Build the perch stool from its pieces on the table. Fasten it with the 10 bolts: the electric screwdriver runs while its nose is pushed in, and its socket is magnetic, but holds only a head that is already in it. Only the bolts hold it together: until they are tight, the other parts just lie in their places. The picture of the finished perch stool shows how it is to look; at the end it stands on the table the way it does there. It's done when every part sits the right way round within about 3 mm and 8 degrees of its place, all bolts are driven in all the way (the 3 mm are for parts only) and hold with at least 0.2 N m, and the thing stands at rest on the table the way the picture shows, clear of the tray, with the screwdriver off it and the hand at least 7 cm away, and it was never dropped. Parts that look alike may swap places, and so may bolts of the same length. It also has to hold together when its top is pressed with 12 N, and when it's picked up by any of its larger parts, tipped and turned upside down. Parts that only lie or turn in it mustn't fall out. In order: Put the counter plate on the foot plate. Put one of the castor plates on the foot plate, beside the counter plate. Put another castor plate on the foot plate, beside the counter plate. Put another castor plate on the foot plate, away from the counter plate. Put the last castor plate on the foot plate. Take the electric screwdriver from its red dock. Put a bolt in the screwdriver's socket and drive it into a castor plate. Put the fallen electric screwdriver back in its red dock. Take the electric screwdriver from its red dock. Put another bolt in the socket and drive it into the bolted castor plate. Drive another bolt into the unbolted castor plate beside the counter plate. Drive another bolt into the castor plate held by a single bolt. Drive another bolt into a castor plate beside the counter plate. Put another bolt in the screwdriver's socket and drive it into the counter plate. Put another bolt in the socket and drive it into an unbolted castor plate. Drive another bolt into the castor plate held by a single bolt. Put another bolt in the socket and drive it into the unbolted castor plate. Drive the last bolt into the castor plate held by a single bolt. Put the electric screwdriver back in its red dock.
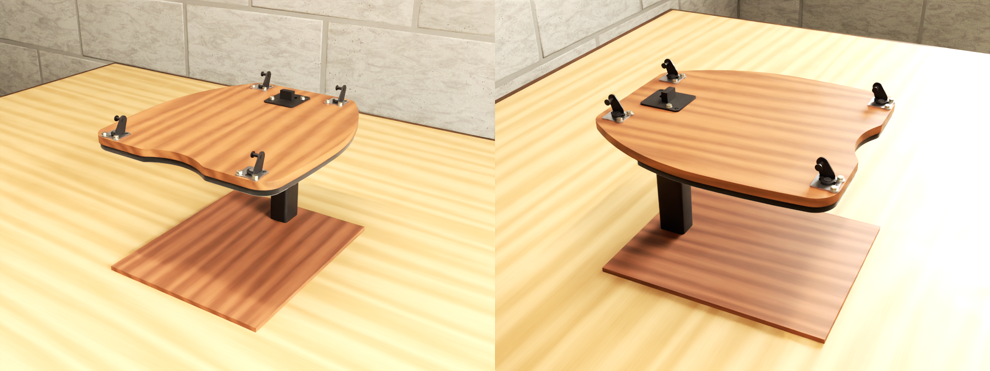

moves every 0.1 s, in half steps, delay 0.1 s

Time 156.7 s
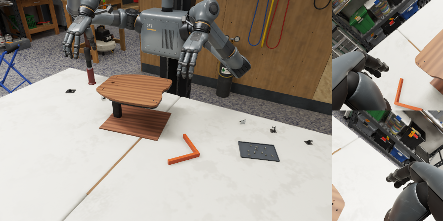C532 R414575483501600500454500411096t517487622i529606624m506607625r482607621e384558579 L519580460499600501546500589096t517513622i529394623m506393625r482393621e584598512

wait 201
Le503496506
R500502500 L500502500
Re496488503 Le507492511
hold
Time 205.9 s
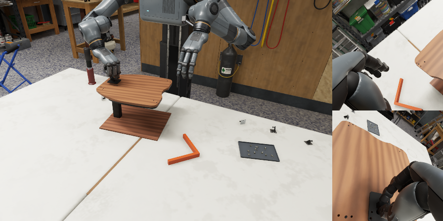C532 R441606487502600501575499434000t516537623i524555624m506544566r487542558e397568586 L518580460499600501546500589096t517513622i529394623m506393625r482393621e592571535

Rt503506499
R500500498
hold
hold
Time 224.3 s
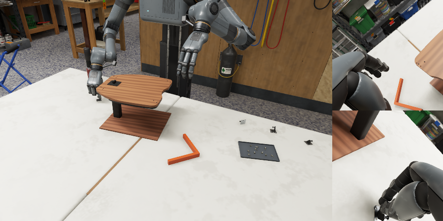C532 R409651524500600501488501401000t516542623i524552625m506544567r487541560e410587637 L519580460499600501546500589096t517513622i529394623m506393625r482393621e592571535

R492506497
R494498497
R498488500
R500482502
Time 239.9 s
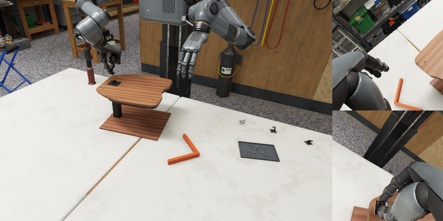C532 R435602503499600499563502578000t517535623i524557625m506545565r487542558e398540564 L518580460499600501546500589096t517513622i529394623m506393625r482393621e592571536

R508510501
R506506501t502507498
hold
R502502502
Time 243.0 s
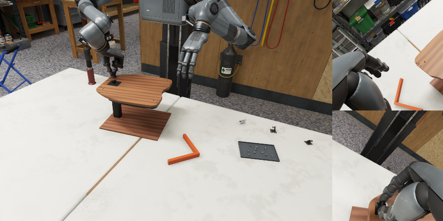C532 R438606504498600499565502576000t517534623i524557625m506545565r487542558e399542564 L519580460499600501546500589096t517513622i529394623m506393625r482393621e592571536

hold
hold
hold
hold
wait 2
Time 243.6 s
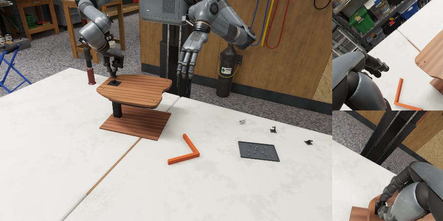C532 R438606504498600499565502576000t517534623i524557625m506545565r487542558e399542564 L519580460499600501546500589096t517513622i529394623m506393625r482393621e592571536

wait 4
R500500500
R500502498500498500500
R500502498500496500500
R498502500500492500500
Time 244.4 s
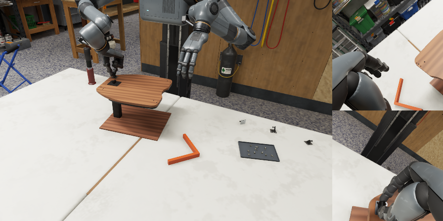C532 R438606504499600499564502577000t517534623i524557625m506545565r487542558e399542564 L518580460499600501546500589096t517513622i529394623m506393625r482393621e592571536

R498502502500490500500
R500502502500488500500
Ri500494498
R502500500
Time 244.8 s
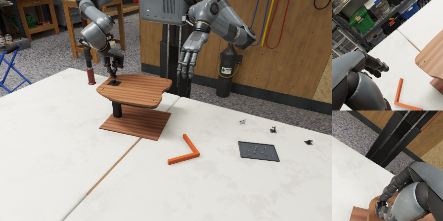C532 R438606504499600499558501582000t517534623i524557625m506545565r487542558e400542563 L519580460499600501546500589096t517513622i529394623m506393625r482393621e592571536

R502500500500506500500
R502502498500516500500
R500500498500514500500
R500500500500500500500t501506498
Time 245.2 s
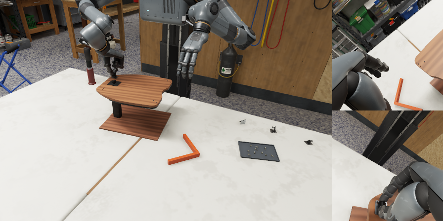C532 R438606504499600499564501577000t517536623i524556624m506545565r487542558e399542564 L518580460499600501546500589096t517513622i529394623m506393625r482393621e592571536

R500500502500492500500
hold
R500500500
hold
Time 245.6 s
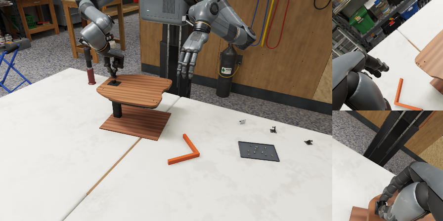C532 R438606504499600499561501579000t517536623i524556624m506545565r487542558e400542563 L519580460499600501546500589096t517513622i529394623m506393625r482393621e592571536

hold
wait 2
Rt501503499i500497499
Rt500501500i500499500
Rt500499500i500501500
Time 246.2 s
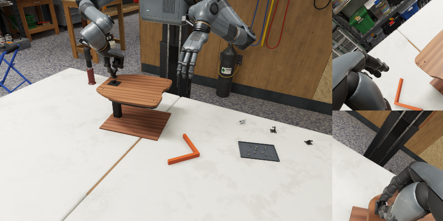C532 R438606504499600499561501579000t517536623i524556624m506545565r487542558e400542563 L519580460499600501546500589096t517513622i529394623m506393625r482393621e592571536

Rt500499500i500502500
Rt500498500i500502500
Rt500497500i500503500
Rt500492500i501508500m500499503r500499503
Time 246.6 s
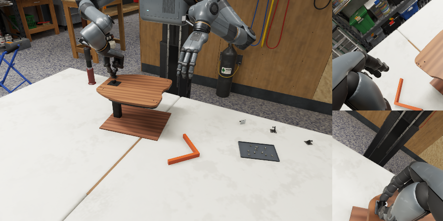C532 R438606504499600499561501579001t517534623i525558625m506545565r487542558e400542563 L519580460499600501546500589096t517513622i529394623m506393625r482393621e592571536

Ri501508500m500500506r500499505
Rm500499507r500499505
Rm500500506r500499505
R500496500i500501500m500500504r500499504
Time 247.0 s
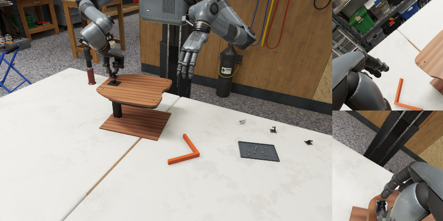C532 R438606504499600499561501579012t517527623i525566625m506544571r487541563e400542563 L519580460499600501546500589096t517513622i529394623m506393625r482393621e592571536

R500484500m500500503
R502474498
R507468495r500500501
R511468491
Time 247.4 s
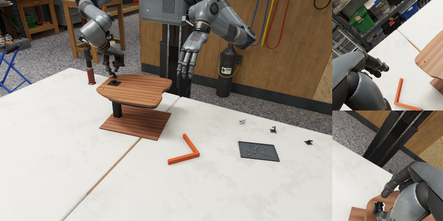C532 R438602504499600499561501579012t517526623i525567625m506544575r487540566e400540563 L518580460499600501546500589096t517513622i529394623m506393625r482393621e592571536

R513474490
R511484493
R506492497
hold
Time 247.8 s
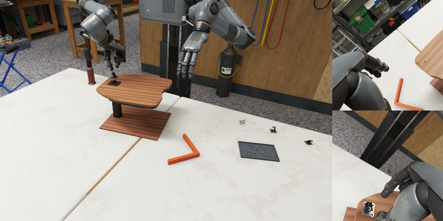C532 R441597502499600499561501579012t517526623i525567625m506544575r487540567e401539561 L519580460499600501546500589096t517513622i529394623m506393625r482393621e592571536

R500500500
hold
hold
hold
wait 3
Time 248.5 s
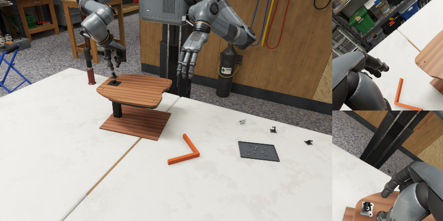C532 R441597502499600499561501579012t517526623i525567625m506544575r487540567e401539561 L519580460499600501546500589096t517513622i529394623m506393625r482393621e592571536

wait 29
Lm500507500r500502500
Lm500533495r502520501
Lm500556474r504551488
Li500501500m500553458r505563459
Lm500531460r503546449
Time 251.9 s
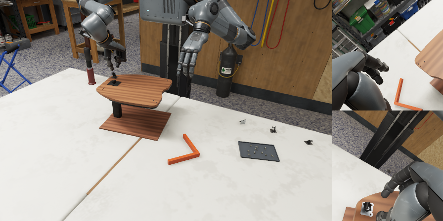C532 R441597502499600499561501579012t517526623i525567625m506544575r487540567e401539561 L519580460499600501546500589080t517513622i529394623m506437611r485429618e592571536

Lm500510476
Lm500503491
Lm500501494r500501494
Lm500500496r500499496
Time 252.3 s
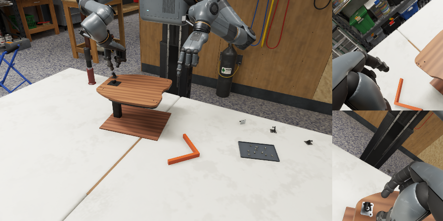C532 R441597502499600499561501579012t517526623i525567625m506544575r487540567e401539561 L519580460499600501546500589071t517513622i529395624m506457578r487461571e592571536

hold
Lr500499498
hold
L502500500t500498501i499506502
R496492501500504500500 L510502499t500493502i499513502
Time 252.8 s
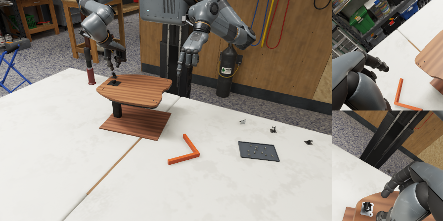C532 R441597502499600499561501579012t517526623i525567625m506544575r487540567e401539561 L519580460499600501546500589070t517513622i529396624m506456575r487460567e592571536

R489484505500510500500 L523504497500502500500t500489502i498516501
R481482508498520500500 L541518495500506500500t500490501
R474486513500530500500 L555534493500506500500t500488500i499509499
R468490516500536500500 L566548490500506500500t500490500i499511500
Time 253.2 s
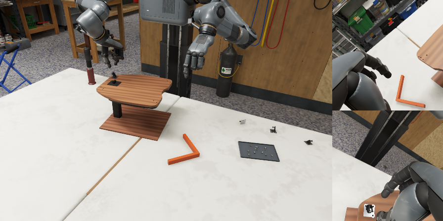C532 R437594503498600499572502569012t517526623i525567625m506544575r487540567e396538566 L527584459499600501549500587049t517500624i527413625m506456575r487460567e595571542

R460490517500538500500e456492545 L576558489500508500500t500489500i499512500
R453492520500536498500 L578562490500508500500t500489500i499512500
R449492522500536498500 L578560488500508500500t500490500i499512500
R447494524500536500500 L580558492500508500500t500491500i500505500
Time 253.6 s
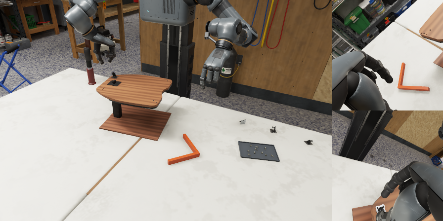C532 R427592507498600499589502546012t517526623i525567625m506544575r487540567e386537577 L544598456499600501554500584029t517487624i526427625m506456575r487460567e600572552

R449496524502536500500 L579558500498506500500t500492500i500505500
R451494522502536498500 L577560510498506500500t500492500i500503500
R451492520500536500500e473484555 L578560518500508500500t500500499i500504499
R447492520500538500500 L579562528500508500500t501488497i499515496m500500498r500500498
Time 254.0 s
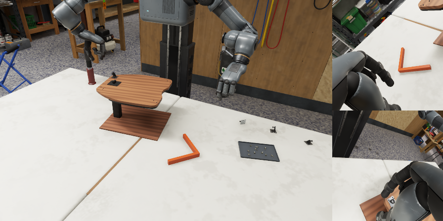C532 R416591512498600500598502519012t517526623i525567625m506544575r487540567e379535589 L562611457498600501559500581018t517479624i525433625m506456575r487460567e603571561

R449492522500536500500 L574562537500506500500t502475493i498526490m500500497r500500497
R447494524500536500500 L573562541500506498500t503464487i497533484m500500497r500500497
R447496524500536500500 L571558543500508498500t502474491i498520490m500500497r500500497
R449494522500536500500 L565556542500508500500t499512504i502480507m500500503r500500503
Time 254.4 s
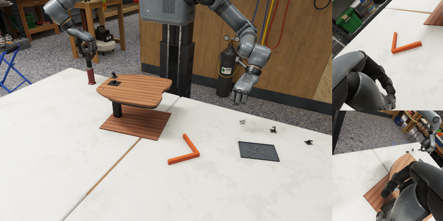C532 R405590517498600501600502491012t517526623i525567625m506544575r487540567e375532602 L578625466499600501563500577000t516461619i524453618m506456572r487460564e605570572

R451494522500536500500 L562550540500508500500r500500503
R449494522500536500500 L552544533500508500500
R449494522500536498500e494474550 L545536528500506500500m500500501
R449494520500536498500 L533528522500506500500e499498508
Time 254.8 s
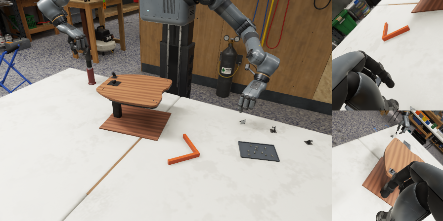C532 R394588522499600501593502464012t517526623i525567625m506544575r487540567e373527613 L590634474499600500567501574012t517473623i525433625m506456575r487460566e605570577

R449492522500536500500 L524522517t500501500
R449492524500536502500 L513510510
R449496524500536500500
R449492522498536500500 L500500500
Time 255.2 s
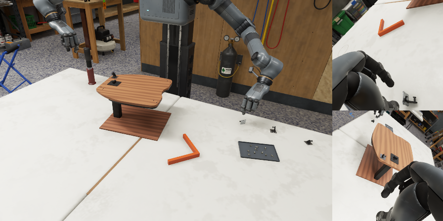C532 R382587526499600502579502439012t517526623i525567625m506544575r487540567e373521623 L593637476498600500569501573013t517474623i525433625m506456575r487460566e605569578

R451494522500536500500
R449494522500536500500
R447494522500536500500
R449494522500536500500
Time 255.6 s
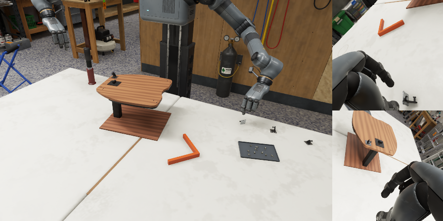C532 R371585531500600502559501419012t517526623i525567625m506544575r487540567e375515631 L593638476499600500569501573013t517474623i525433625m506456575r487460566e605569578

R453494520500536500500
R459496521500536500500
R463500520500536502500
R467500522500536502500
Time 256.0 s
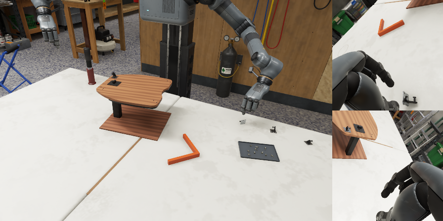C532 R361585535500600502534502406012t517526623i525567625m506544575r487540567e377511637 L593638476499600500569501573013t517474623i525433625m506456575r487460566e605569578

R470500527500538500500
R471500535500538500500
R471500541500536500500
R468500546500534500500
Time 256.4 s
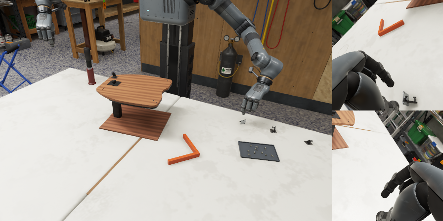C532 R354585542501600502506502400012t517526623i525567625m506544575r487540567e381504643 L593638476499600500569501573013t517474623i525433625m506456575r487460566e605569578

R466500548500536502500
R470502545500536500500
R473500539500536500500
R474498533500536500500
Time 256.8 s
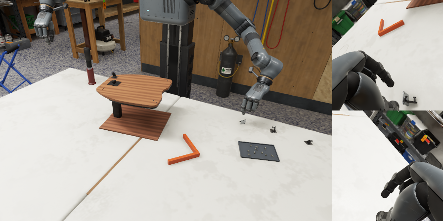C532 R347585552501600501478501402012t517526623i525567625m506544575r487540567e386497648 L593638476499600500569501573013t517474623i525433625m506456575r487460566e605569578

R476500531500536500500
R480500530500538500500
R483500526500538502500
R483500524500536502500
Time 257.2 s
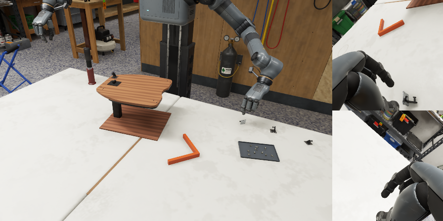C532 R342585559500600501452501413012t517526623i525567625m506544575r487540567e390492650 L593638476499600500569501573013t517474623i525433625m506456575r487460566e605569578

R485500520498536500500
R486500518498530500500
R488500513500522500500
R493500507500512500500
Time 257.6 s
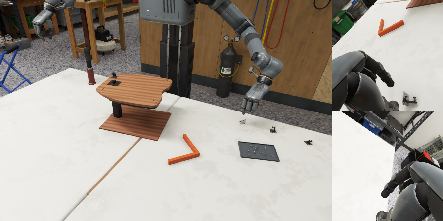C532 R339584563500600501433501425012t517526623i525567625m506544575r487540567e391490651 L593638476499600500569501573013t517474623i525433625m506456575r487460566e605569578

hold
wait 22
Li500501500
L496506503t500496500i499505500
L491516509500502500500
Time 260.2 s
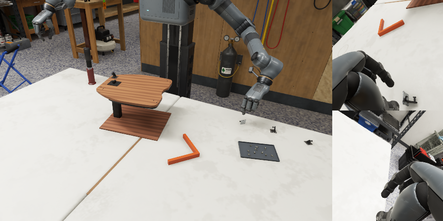C532 R339584563500600500432500426012t517526623i525567625m506544575r487540567e391490651 L593638476499600500569501573013t517474623i525433625m506456575r487460566e605569578

L489526511t500496500i499506500
L491530511t500497500i499506500
L495528507t500497501i499506500
L500524504t500497500i499506499
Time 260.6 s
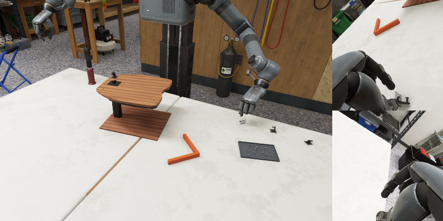C532 R339584563500600500432500426012t517526623i525567625m506544575r487540567e391490651 L591643478499600500569501572005t517469623i525440625m506456575r487460566e603571579

L500516502t500496500i499506499
L500510500t500494500i499506500
L500508498
L500506500t500495500i500504500
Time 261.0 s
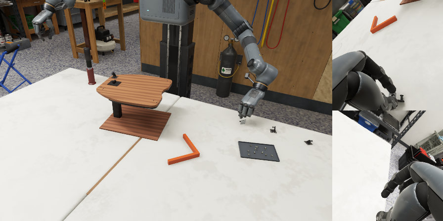C532 R339584563500600500432500426012t517526623i525567625m506544575r487540567e391490651 L591647479499600500569501572000t517465624i524447625m506456575r487460566e602572578

Lt500495500
L500502500t500497499i500503499
Lt501494498i500506498m500500497r500500498
L498502498t501495498i500505498r500500497
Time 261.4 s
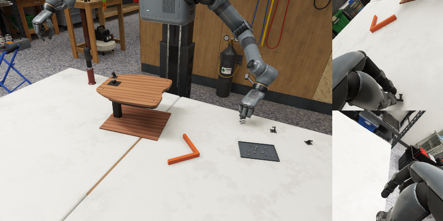C532 R339584563500600500432500426012t517526623i525567625m506544575r487540567e391490651 L591648479499600500569501572000t517461624i524449625m506456575r487460566e602572578

Lt501494498i500506498m500500497
L500500500m500500497r500500497
Lt501495499i500503499m500500497
Lt501494499i500504499m500500497r500499498
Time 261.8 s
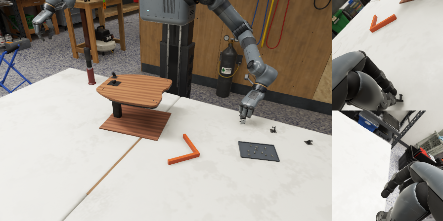C532 R339584563500600500432500426012t517526623i525567625m506544575r487540567e391490651 L591648478499600500569501572000t516461623i524451624m506456571r487460563e602572578

Lr500499498
Lt501496499i500503499r500499499
L500502496t501496499
L501502492m500500501r500500501
